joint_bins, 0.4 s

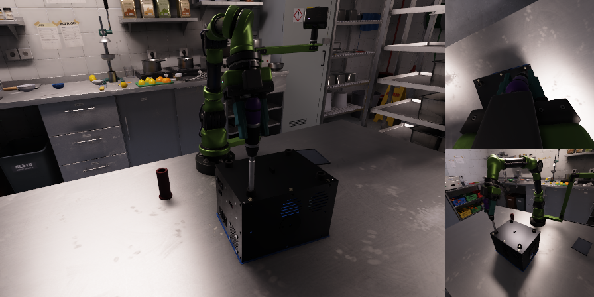R joints 7 12 -9 79 -17 77 -26, 476 -111 338, 40 -6 -91, -21 -98 -2, 34. Camera 886 -369 524, -83 38 -42, 43 90 -3

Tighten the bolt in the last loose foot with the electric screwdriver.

128 127 128 133 130 123 129 0
